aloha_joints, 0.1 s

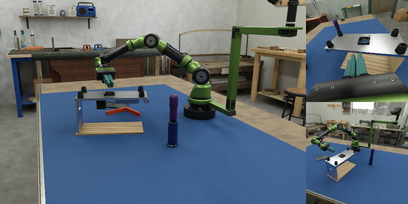R joints 32 52 0 66 4 135 -1, 460 -85 188, -3 93 -36, 100 4 2, 6. Camera 768 1223 473, -36 -89 -27, -93 38 1
[0.557, 0.902, 0.008, 1.156, 0.062, 2.360, -0.021, 0.07]

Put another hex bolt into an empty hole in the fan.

[0.526, 0.934, 0.046, 1.148, 0.180, 2.403, 0.013, 0.06]
